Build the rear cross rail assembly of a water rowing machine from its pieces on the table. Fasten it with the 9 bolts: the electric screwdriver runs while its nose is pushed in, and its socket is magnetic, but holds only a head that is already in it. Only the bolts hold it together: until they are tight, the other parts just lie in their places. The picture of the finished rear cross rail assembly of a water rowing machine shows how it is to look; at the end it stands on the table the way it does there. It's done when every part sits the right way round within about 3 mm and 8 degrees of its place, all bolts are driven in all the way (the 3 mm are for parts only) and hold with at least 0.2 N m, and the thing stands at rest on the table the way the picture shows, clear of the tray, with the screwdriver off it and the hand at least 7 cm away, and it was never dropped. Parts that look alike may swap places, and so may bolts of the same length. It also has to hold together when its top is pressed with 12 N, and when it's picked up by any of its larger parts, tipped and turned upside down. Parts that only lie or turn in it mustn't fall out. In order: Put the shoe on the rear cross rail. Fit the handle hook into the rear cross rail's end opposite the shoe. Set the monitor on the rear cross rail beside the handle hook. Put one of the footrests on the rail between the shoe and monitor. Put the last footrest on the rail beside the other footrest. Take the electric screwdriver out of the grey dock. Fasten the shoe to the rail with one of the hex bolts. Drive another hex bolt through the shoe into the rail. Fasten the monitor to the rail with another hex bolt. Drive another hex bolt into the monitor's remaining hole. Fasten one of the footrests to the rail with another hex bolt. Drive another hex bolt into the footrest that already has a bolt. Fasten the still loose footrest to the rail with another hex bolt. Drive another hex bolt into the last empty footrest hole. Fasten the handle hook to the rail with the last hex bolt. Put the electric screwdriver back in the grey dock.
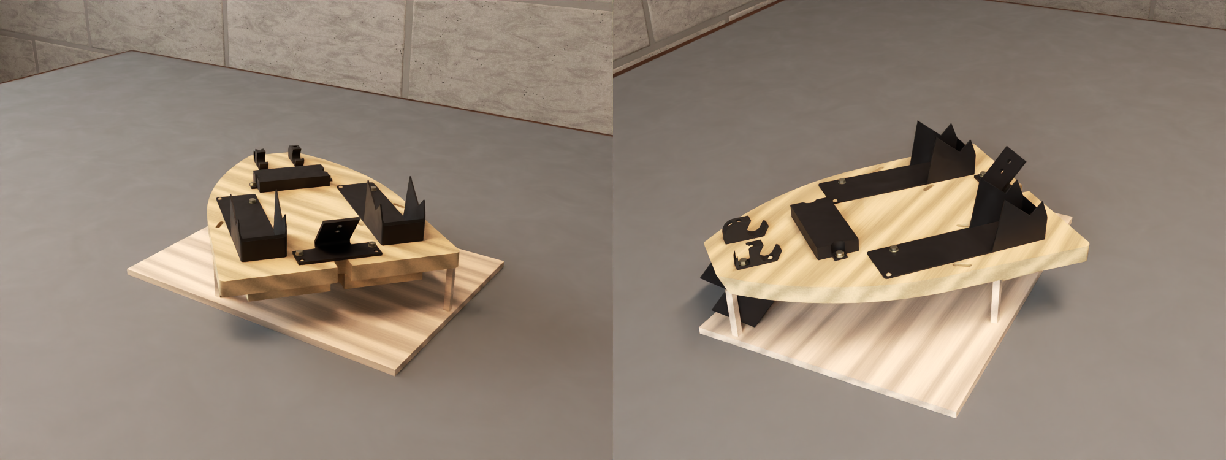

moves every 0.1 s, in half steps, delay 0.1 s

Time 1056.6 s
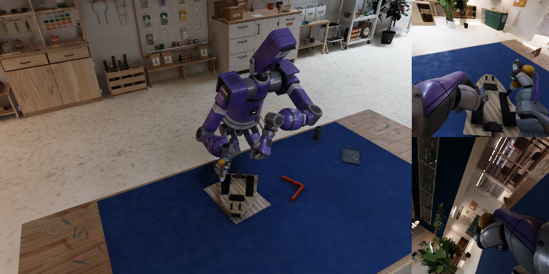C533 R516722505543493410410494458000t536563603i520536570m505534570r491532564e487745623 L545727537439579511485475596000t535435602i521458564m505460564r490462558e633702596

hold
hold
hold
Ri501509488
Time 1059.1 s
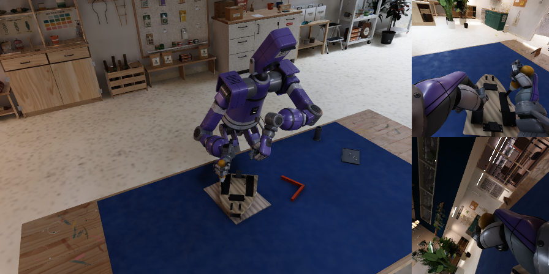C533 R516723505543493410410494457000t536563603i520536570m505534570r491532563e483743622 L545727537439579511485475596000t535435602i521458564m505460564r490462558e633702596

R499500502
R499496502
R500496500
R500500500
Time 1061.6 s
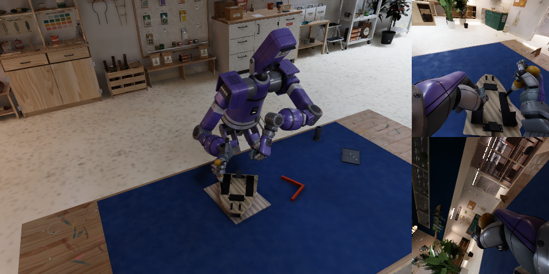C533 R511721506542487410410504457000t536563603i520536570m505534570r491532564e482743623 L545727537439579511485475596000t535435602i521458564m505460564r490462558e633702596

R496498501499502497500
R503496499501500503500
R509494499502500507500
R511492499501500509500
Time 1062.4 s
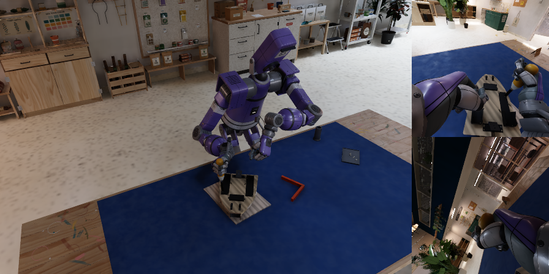C533 R514720505542490410409498458000t536563603i520536570m505534570r491532564e482742621 L545727537440579511485475596000t535435602i521458564m505460564r490462558e633702596

R508500501502498507500
hold
hold
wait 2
Rm500510490
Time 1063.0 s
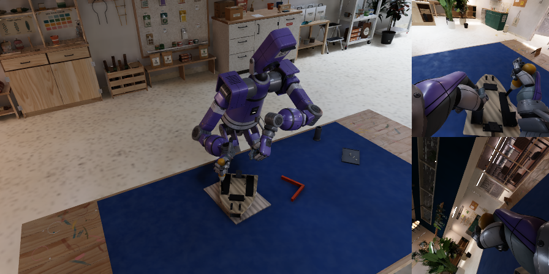C533 R515721505543492410410495457000t536563603i520536570m505535570r491532564e481742620 L545727537439579511485475596000t535435602i521458564m505460564r490462558e633702596

hold
hold
hold
Rm499510490
hold
hold
hold
hold
Rr500509489
Rm500510490
hold
hold
hold
hold
hold
Ri502509488m501510490r499509489
hold
hold
hold
hold
Rm500510490
hold
hold
hold
Ri501509488
Rm499510490
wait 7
Rr499509489
Rm500510490
hold
hold
hold
hold
R500496500m501510490 L504500501
R500480500 L516500501500502500500e518488502
R500462500 L534500500499504502500e536480506
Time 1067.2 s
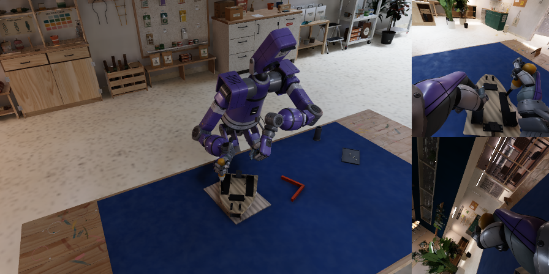C533 R515720505543492410410495457000t536563603i520536570m506535570r491532564e481742620 L546728537439579511485475596000t535435602i521458564m505460564r490462558e633702596

R504444501 L554506501499506502500
R512434502498498499500 L572514505499508502500
R530436506488490498500 L584518507499510502500
R550446508478482495500 L593520505499510504500e570510542
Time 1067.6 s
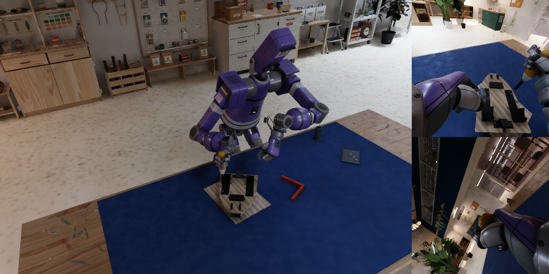C533 R517709505544490411410495456000t536563603i520536570m506535570r491532564e478739616 L558729538439578513490476597000t535435602i521458564m505460564r490462558e643700599

R572460513471474493500m500509490 L596524504499510504500e563518546
R584474519469470492500 L593526505499512504500
R593488524473466493500 L590524507499512502500
R597496525476464496500 L591522505499510502500
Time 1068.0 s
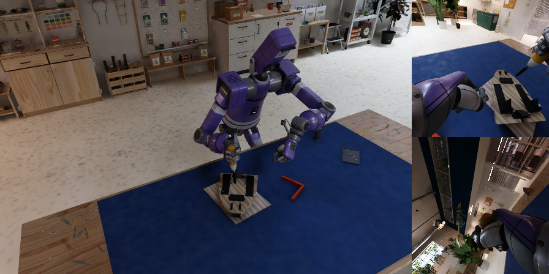C533 R535700510561469427421488440000t536563603i520536570m506534570r491532564e487745616 L579735539439577518499477597000t535435602i521458564m505460564r490462558e658705611

R598502528482464498500 L590522502499510504500
R598508528487464500500m499510490 L592526503499512504500
R598510528491464503500 L596526504499512504500
R596512527494464506500 L597528506499510502500
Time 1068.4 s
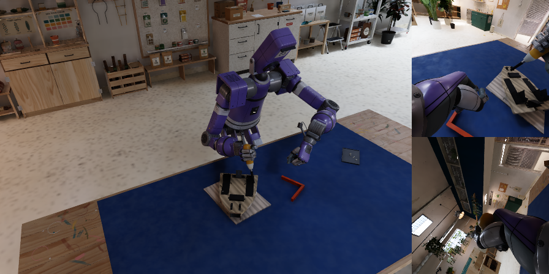C533 R553701515574461445436482425000t536563603i520536570m505534570r491532564e495749617 L596739540439576521506478597000t535435602i521458564m505460564r490462558e664706618

R593514531498466508500i502508487 L593526505499510502500
R592518532499466508500 L594526503499510502500
R591522532501468509500 L591524505497510501500
R593528531503468509500 L587524505497510503500
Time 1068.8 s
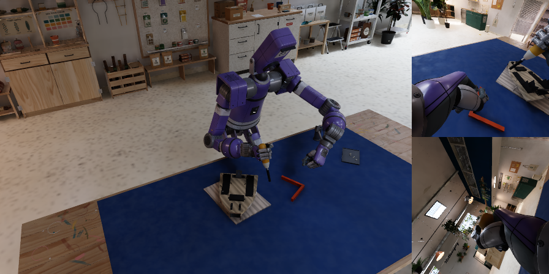C533 R576705523588464468459478412000t536563603i520536570m505534570r491532564e499750614 L618745541439575525514479597000t535435602i521458564m505460564r490462558e669709625

R593530531506468513500e498494461 L578524505499510502500
R591530530508468513500e494490454 L565524502499508502500
R587530531510470514500 L544516500500506500500
R586532534511472516500i501509488m500510490 L527512500500504500500
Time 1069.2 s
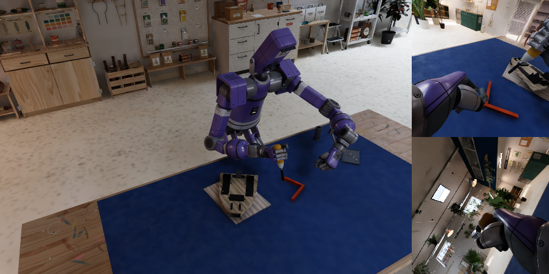C533 R593710530595471485479480404000t536563603i520535570m505534570r491532564e500749608 L631749542439574528520480596000t535435602i521458564m505460564r490462558e669709626

R587536537515474520500 L513506500
R584538538517476520500
R579536536517478520500
R568530531513480519500m501510490
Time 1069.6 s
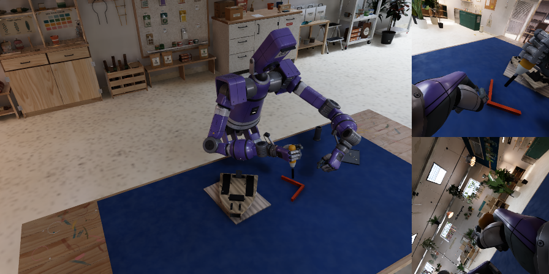C533 R612718539599483501499489401000t536563603i520536570m505534570r491532564e498743592 L633751542440574529521480596000t535435602i521458564m505460564r490462558e669709625

R548522522510486516500
R529516514507492511500
hold
R502502501
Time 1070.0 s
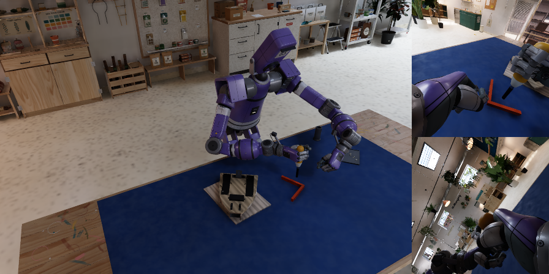C533 R621722543599490508508496400000t536563603i520536570m506534570r491532564e501738582 L633751542440574529521480596000t535435602i521458564m505460564r490462558e669709625

hold
hold
R500498500499500504500
Rm500510490
B500502500
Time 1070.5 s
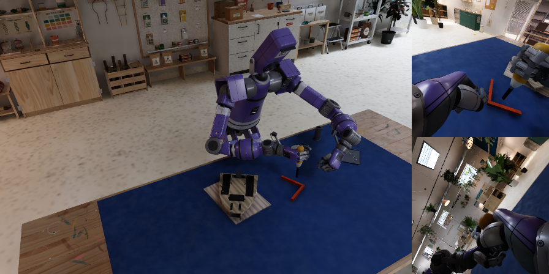C533 R621723543599491509508496400000t536563603i520536570m506534570r491532564e501737581 L633751542440574529521480596000t535435602i521458564m505460564r490462558e669709625

B500505500
Rm499510490 B500508500
B500511500
B500514500
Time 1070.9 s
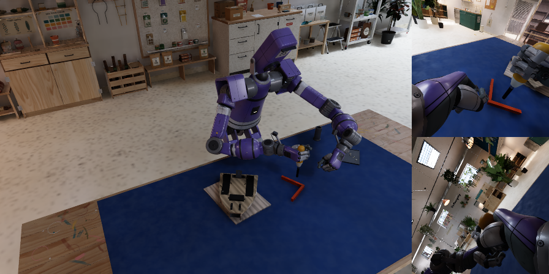C533 R623723544599492509508495400000t536563603i520536570m505534570r491532564e503737582 L636751543440574529521480596000t535435602i521458564m505460564r490462558e671709627

B500516500
B500519500
B500522500
B500525500
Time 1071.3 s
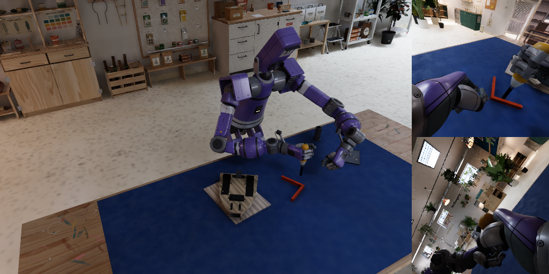C533 R629722547599492509508495400000t536563603i520536570m505534570r491532564e510737585 L642751547440574529521480596000t535435602i521458564m505460564r490462558e678709630

B500527501
Rm500510490 B500530501
B500532500
B500533500
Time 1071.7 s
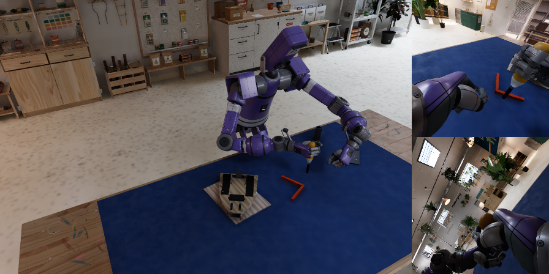C533 R639722552599492509508495400000t536563603i520536570m505534570r491532564e518737589 L651750551440574529521480596000t535435602i521458564m505460564r490462558e686709634

B500535500
Rm501510490 B501536500
B501539500
B500539501
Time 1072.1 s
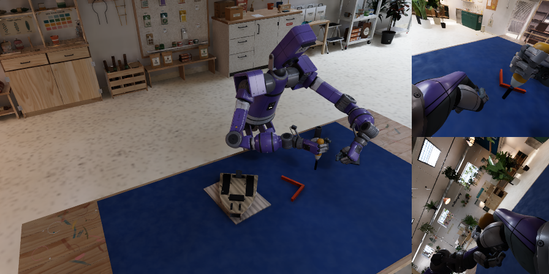C533 R651722558599492509508495400000t536563603i520536570m505534570r491532564e531737595 L664750557440574529521480596000t535435602i521458564m505460564r490462558e699709640

B500540501
B500541500
B500542500
B500542500
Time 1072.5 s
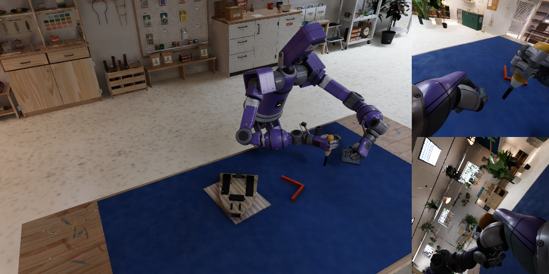C533 R666722565599492509508495400000t536563603i520536570m506534570r491532564e546737602 L679750565440574529521480596000t535435602i521458564m505460564r490462558e714709648

B500542500
Rm500510490 B500540500
B500541501
B500541501
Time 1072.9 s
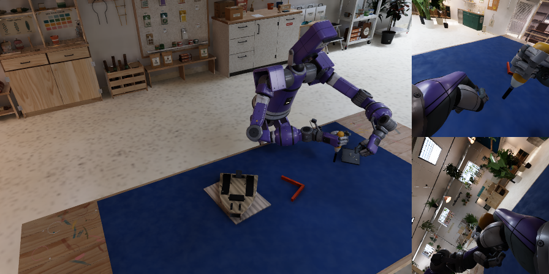C533 R682722573599492509508495400000t536563603i520536570m506534570r491532564e562737610 L695751572440574529521480596000t535435602i521458564m505460564r490462558e730709656

Rm499510490 B500540500
B501538500
B501536500
B500535500
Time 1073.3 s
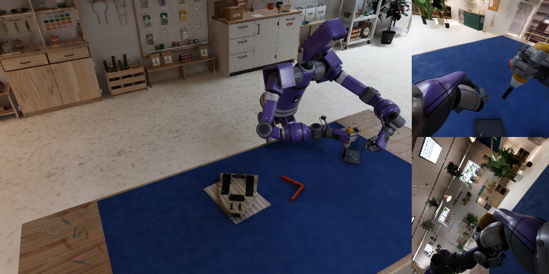C533 R699722582599492509509495400000t536563603i520536570m505534570r491532564e580737619 L712750581439574528521480596000t535435602i521458564m505460564r490462558e748709665

B500533500
B500532500
B500530501
B500527501
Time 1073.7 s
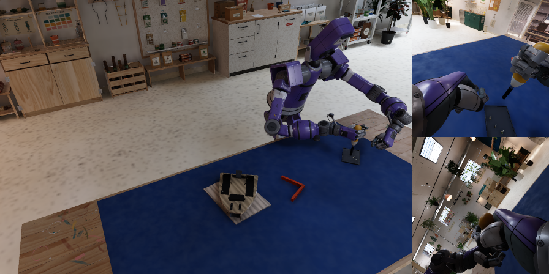C533 R710722587599492509509495400000t536563603i520536570m505534570r491532564e589737623 L723750586439574528521480596000t535435602i521458564m505460564r490462558e757709669

Rm500510490 B500525500
B500523500
B500520500
B500517500
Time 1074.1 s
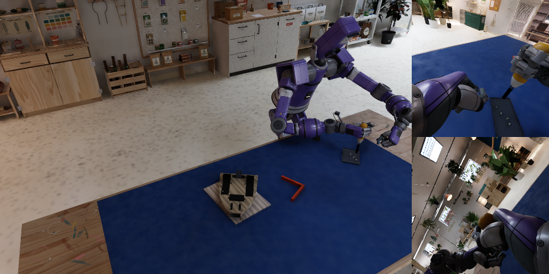C533 R720722592599492509509495400000t536563603i520536570m505534570r491532564e599737628 L732750591439574528521480596000t535435602i521458564m505460564r490462558e767709674

Rm501510490 B500514500
B500511500
B500509500
B500506500
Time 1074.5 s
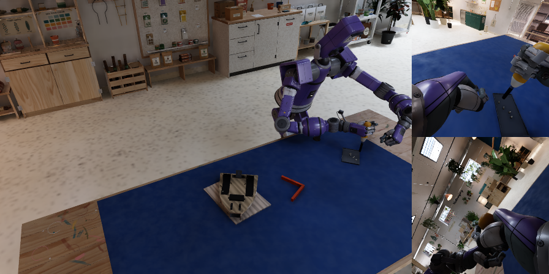C533 R725722594599492509509495400000t536563603i520536570m506534570r491532564e605737631 L738751594439574528520480596000t535435602i521458564m505460564r490462558e773709677

hold
hold
hold
hold
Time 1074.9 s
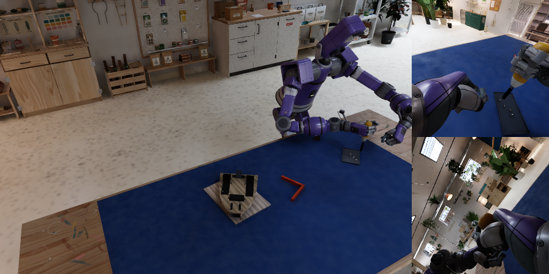C533 R727722595599492509509495400000t536563603i520536570m506534570r491532564e606737632 L739751594439574528520480596000t535435602i521458564m505460564r490462558e774709678

Rm500510490
hold
hold
hold
Rm499510490
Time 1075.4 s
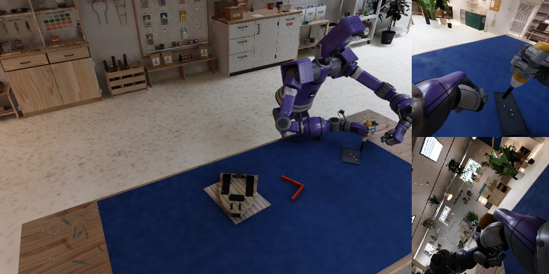C533 R727722595599492509509495400000t536563603i520536570m505534570r491532564e606737632 L739751594439574528520480596000t535435602i521458564m505460564r490462558e774709678

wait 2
L500506500
L497520501
Ri502509488 L497536501
L500552500
L502562501
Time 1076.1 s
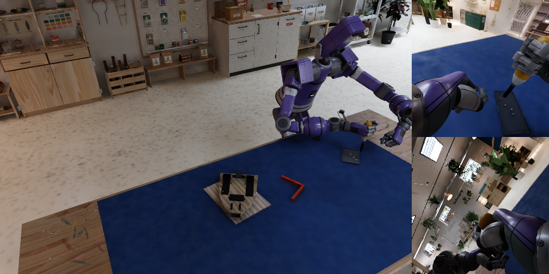C533 R727722595599492509509495400000t536563603i520536570m505534570r491532564e606737632 L739754594439574528520480596000t535435602i521458564m505460564r490462558e773711678

Rm500510490 L500564500
L498558499
L498544499
L500528500
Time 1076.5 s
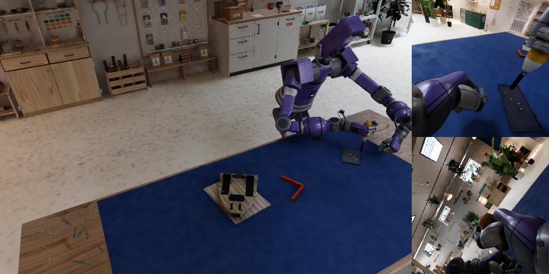C533 R727723595599492509509495400000t536563603i520536570m505534570r491532564e606737632 L739767594439574529521480596000t535435602i521458564m505460564r490462558e769716676

Rm501510490
Ri501509488
hold
hold
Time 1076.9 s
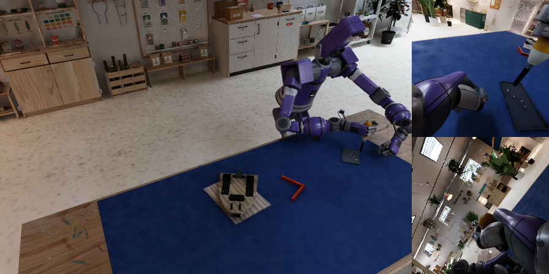C533 R727722595599492509509495400000t536563603i520536570m505534570r491532564e606737632 L739770594439574528520480596000t535435602i521458564m505460564r490462558e767717676

hold
hold
hold
Rm500510490
hold
hold
Rm499510490
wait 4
Rr500509489
hold
hold
Rm500510490
hold
hold
hold
Rm501510490
hold
hold
R496504499
R491514495
R484526491499500502500r499509489
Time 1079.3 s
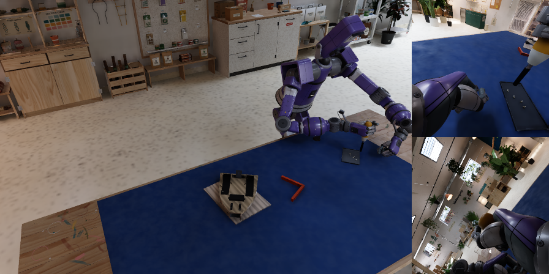C533 R726723595599492509509495401000t536563603i520536570m506534570r491532564e606737632 L739770594439574528520480596000t535435602i521458564m505460564r490462558e767717676

R480534491m500510490
R484534492
R490534497499500502500
R498524499m499510490
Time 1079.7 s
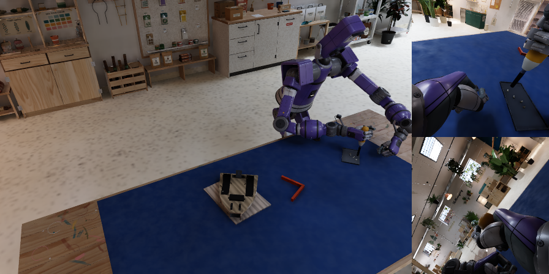C533 R723730593599492509509495401000t536563603i520536570m506534570r491532564e604740637 L739770594439574528520480596000t535435602i521458564m505460564r490462558e767717676

R500512500
hold
hold
hold
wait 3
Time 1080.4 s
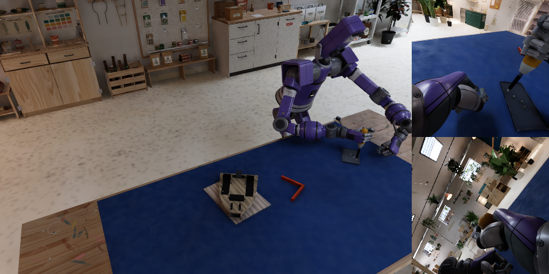C533 R723732593599492509509495401000t536563603i520536570m505535570r491532564e605742641 L739770594439574528520480596000t535435602i521458564m505460564r490462558e767717676

hold
hold
Rm500510490
hold
hold
Rr499509490
hold
Rm501510490
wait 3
Rr499508489
hold
hold
Rm500510490
hold
Ri502509488
R500504500m499510490
R502508501
R502512501
R502510501
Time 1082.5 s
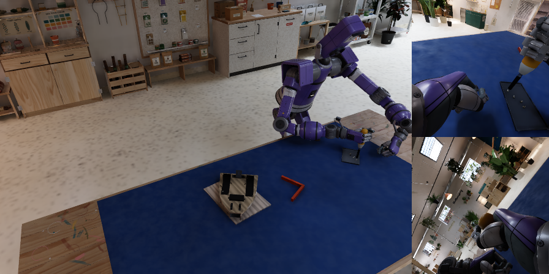C533 R723733593599492509509495401000t536563603i520536570m505534570r491532564e606743642 L739770594439574528520480596000t535435602i521458564m505460564r490462558e767717676

R500508500
R502506501
R502506501i501509488
R500506500
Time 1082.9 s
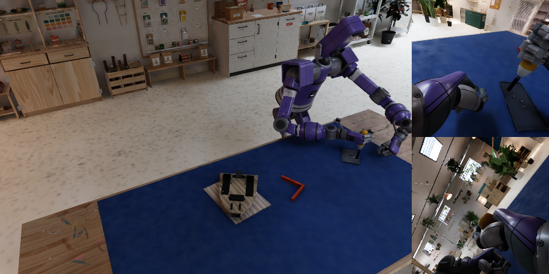C533 R723735593599492509509495401000t536563603i520536570m505535570r491532564e607744644 L739770594439574528520480596000t535435602i521458564m505460564r490462558e767717676

R498506499
R497506501m500510490
R499506502
R500498500
